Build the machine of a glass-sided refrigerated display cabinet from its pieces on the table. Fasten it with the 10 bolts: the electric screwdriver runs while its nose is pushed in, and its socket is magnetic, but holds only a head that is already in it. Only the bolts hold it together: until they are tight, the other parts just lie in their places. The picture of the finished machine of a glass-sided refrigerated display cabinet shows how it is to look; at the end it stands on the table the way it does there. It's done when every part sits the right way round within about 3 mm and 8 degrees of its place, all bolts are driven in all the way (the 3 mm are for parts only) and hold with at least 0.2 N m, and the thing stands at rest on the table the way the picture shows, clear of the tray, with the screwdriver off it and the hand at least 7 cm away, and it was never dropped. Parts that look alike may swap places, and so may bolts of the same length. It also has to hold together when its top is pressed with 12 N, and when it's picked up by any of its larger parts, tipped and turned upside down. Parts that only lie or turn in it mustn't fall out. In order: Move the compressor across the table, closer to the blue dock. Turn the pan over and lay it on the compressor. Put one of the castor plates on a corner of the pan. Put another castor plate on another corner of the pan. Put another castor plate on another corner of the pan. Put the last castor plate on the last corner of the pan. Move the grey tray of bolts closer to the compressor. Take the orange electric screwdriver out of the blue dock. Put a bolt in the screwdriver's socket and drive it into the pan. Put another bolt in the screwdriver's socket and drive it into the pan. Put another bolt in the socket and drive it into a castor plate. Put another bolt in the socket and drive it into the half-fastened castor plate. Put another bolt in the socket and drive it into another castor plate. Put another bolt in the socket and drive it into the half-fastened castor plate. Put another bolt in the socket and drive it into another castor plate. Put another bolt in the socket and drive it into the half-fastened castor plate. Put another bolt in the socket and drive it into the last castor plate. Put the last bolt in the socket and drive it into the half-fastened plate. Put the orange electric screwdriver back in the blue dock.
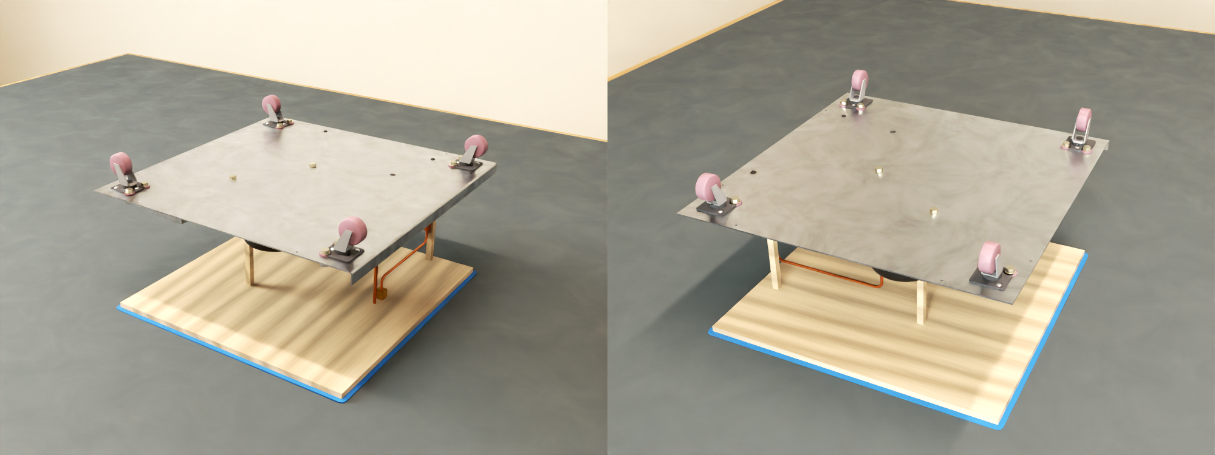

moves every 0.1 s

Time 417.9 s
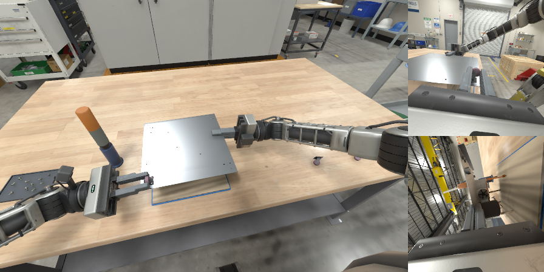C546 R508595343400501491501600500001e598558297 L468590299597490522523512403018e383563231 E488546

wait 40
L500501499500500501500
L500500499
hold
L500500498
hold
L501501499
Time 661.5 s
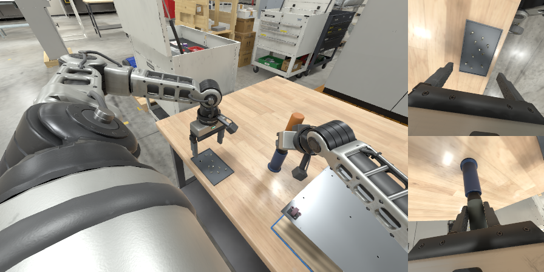C542 R565596349506574567400500509034e577560241 L502609353500600500420500440099e433538341 E554543

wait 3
R501497500
R501491500
R501482500501500500500e506490501
R500475500
R499469500
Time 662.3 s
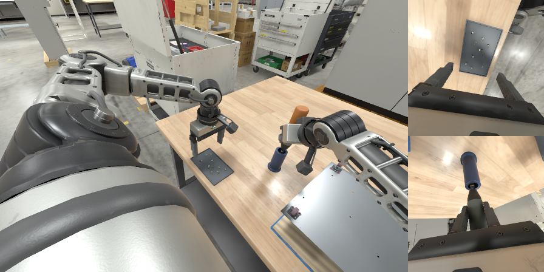C542 R566589348506573568400500509034e579556241 L502609353500600500420500440099e433538341 E554543

R499462500
R499461500
R499464500
R500470500
R501478500
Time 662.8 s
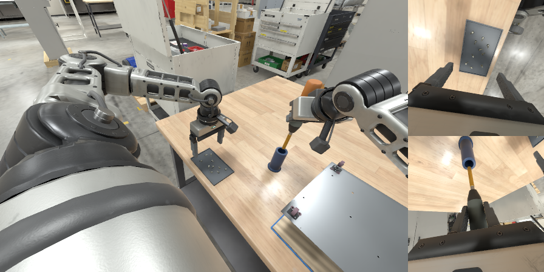C542 R566570348506573568400500509034e581548243 L502609353500600500420500440099e433537341 E554543

R500487500
R500494500
R500498500501500500500
R500499500
hold
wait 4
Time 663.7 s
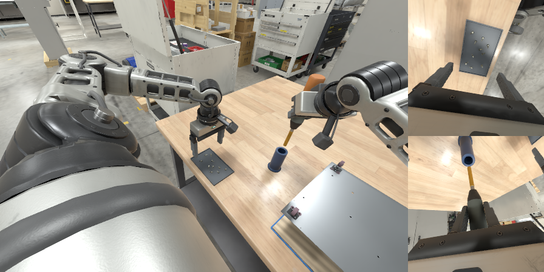C542 R566568348506573568400500509034e581546244 L502609353500600500420500440099e433537341 E554543

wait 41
E487501
E459503
E425507
E398509
E387510
